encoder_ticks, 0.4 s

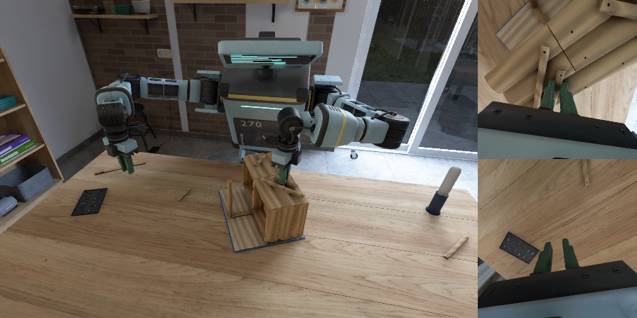R joints 145 67 -111 97 -81 91 46, 500 -430 942, -1 0 -100, 30 95 0, 21. L joints 124 33 -84 113 96 -97 -32, 448 117 943, 0 1 -100, -92 38 0, 12. Torso joints 360. Base. Camera 1154 114 1468, -82 -18 -54, -21 98 0
3693,2816,784,3154,1131,3079,2567,21,3461,2428,1095,3332,3143,947,1679,12,360,0,0,2048

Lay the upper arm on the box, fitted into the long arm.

3693,2817,785,3154,1132,3079,2566,21,3458,2428,1094,3332,3140,948,1679,9,360,0,0,2048
